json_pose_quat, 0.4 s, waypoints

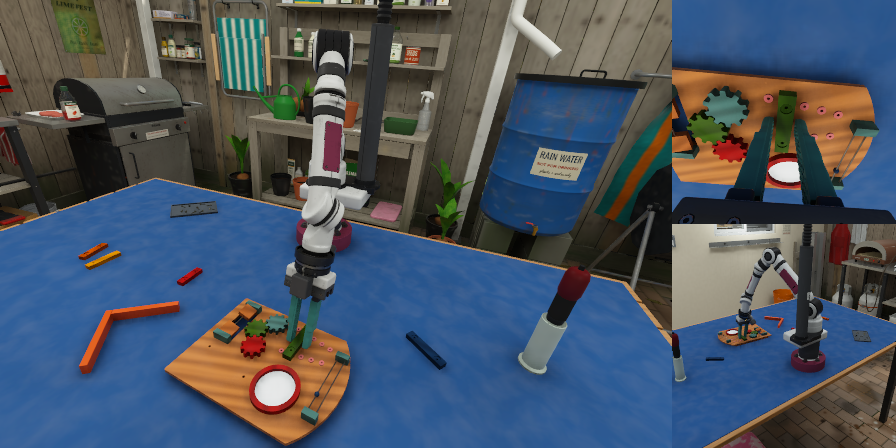R 409 115 32, 26 -4 -96, 11 99 -1, 23. Camera 786 292 485, -85 -28 -46, -34 94 7
{"arm": {"position": [0.409, 0.115, 0.032], "rotation": [0.134, 0.054, 0.989, -0.011], "gripper": 0.023}}

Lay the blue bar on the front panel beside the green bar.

{"arm": {"position": [0.402, 0.125, 0.055], "rotation": [0.128, 0.028, 0.991, -0.013]}}
